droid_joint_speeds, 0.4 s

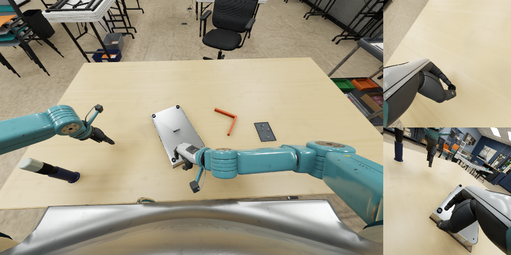R joints 47 30 -89 127 10 -63 70, 297 37 852, -9 27 -96, 81 58 9, 19, tips 15 23 124, 15 70 125, 6 43 74. L joints 63 72 -86 113 55 -69 119, 402 357 835, -6 -44 -90, -35 -83 43, 6, tips 15 -31 125, 16 -60 125, 7 -44 67. Torso joints 328. Base. Head -1 58. Camera 130 -1 1369, 53 -1 -85, -2 -100 0

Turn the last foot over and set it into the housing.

[-0.09, 0.24, 0.24, 0.08, 0.01, 0.39, 0.34, 0.81, 0.000, 0.000, 0.000, 0.000, 0.000, 0.000, 0.000, 0.000, 0.000, 0.06, -0.04, 0.17, -0.04, 0.70, 0.10, -0.19, 1.00, 0.000, 0.000, 0.000, 0.000, 0.000, 0.000, 0.000, 0.000, 0.000, -0.004, 0.000, 0.000, 0.000, 0.00, 0.00]
